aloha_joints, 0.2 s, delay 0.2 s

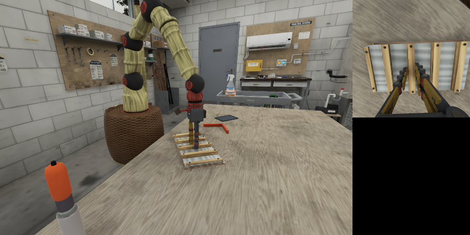R joints 19 11 39 99 0 31 -55, 496 -162 797, 0 0 -100, -58 81 0, 21. Torso joints 146. Base. Camera 712 -817 1141, -41 86 -29, 91 42 -3
[0.337, 0.190, 0.679, 1.731, 0.002, 0.537, -0.960, 0.16, 0.146, 0.000, 0.000, 0.000]

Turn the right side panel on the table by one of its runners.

[0.333, 0.204, 0.672, 1.714, 0.003, 0.549, -1.189, 0.00, 0.146, 0.000, 0.000, 0.000]
